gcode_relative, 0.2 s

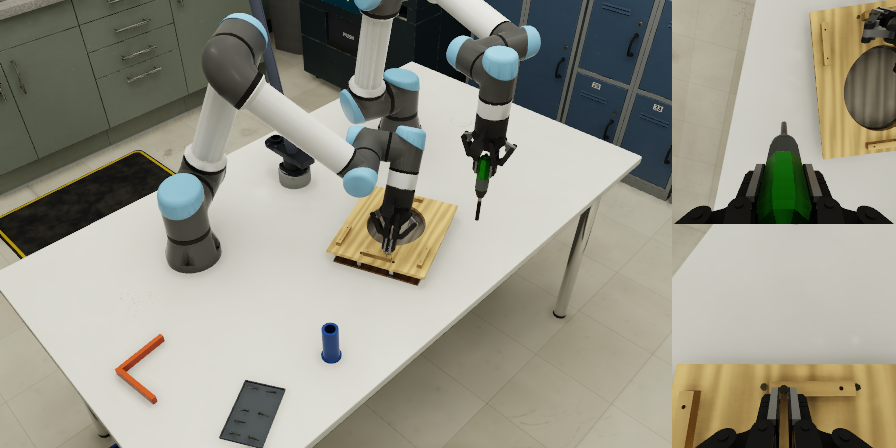R 475 -83 88, 19 -45 -87, -92 -38 0, 6. L 588 132 277, 0 -1 -100, -97 -26 0, 30. Camera 1286 -1002 1202, -56 51 -65, 69 72 -3

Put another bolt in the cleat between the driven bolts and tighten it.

T1 G91 G1 X0.2 Y0.9 Z-2.1 A0.0 B0.0 C0.0 S0.1
T2 G91 G1 X0.0 Y0.0 Z0.0 A0.0 B0.0 C0.0 S18.4
